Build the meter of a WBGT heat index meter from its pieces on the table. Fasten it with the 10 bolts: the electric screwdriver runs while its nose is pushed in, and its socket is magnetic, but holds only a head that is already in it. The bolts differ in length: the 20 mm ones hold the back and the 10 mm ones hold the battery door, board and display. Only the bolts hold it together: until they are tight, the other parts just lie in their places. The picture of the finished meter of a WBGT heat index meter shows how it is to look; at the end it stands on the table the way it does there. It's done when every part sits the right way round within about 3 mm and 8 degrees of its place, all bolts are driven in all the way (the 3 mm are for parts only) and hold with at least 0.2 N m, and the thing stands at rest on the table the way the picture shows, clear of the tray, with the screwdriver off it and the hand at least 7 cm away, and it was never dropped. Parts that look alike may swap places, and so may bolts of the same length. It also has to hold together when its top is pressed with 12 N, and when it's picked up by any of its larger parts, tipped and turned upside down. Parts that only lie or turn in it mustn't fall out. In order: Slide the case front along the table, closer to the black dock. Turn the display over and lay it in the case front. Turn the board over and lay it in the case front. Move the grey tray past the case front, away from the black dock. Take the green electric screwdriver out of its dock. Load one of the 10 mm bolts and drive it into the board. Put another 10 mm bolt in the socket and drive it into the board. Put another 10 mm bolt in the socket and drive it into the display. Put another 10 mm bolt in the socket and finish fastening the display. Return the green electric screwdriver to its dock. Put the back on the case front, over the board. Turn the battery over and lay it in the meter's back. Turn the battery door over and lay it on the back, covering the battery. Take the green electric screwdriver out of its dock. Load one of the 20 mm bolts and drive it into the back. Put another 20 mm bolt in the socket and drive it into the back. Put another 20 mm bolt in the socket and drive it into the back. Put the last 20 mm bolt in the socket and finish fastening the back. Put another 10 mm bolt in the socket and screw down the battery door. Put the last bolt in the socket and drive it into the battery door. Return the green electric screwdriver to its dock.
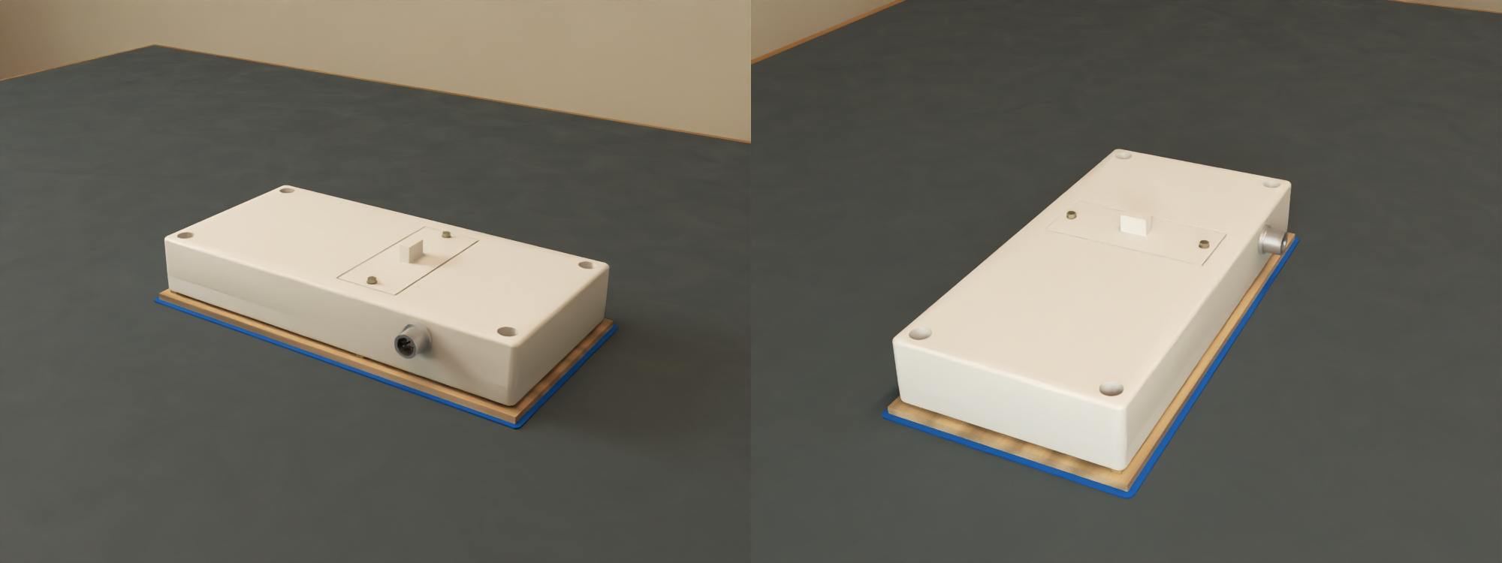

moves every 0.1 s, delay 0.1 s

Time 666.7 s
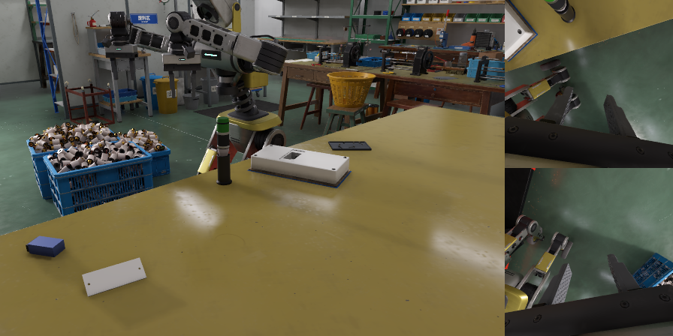C521 R373560653500600500400500509058e362523723 L444560567498600502403499477050e510528545

R502500486500496501500 L514500495500496500500
R502500491 L509501497
R501500496 L504500499500499499500
L501500500
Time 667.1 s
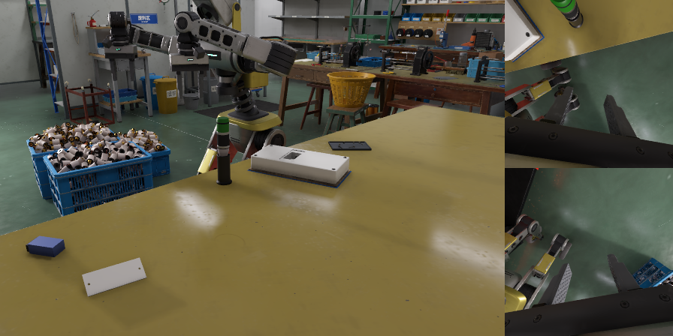C521 R374560647499600500400499504058e361521717 L450561565498600501404499472050e517529545

R500500499 L500500500
hold
R500500500
hold
